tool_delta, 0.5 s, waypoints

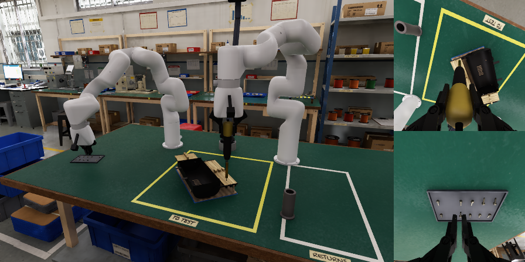R -585 469 1181, 2 97 26, -100 0 7, 8. L 106 256 825, 0 100 0, -100 0 4, 35. Camera 530, -1 30 95, 100 2 0

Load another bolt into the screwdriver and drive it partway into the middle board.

R502501504500500500501 L500500499500500500465
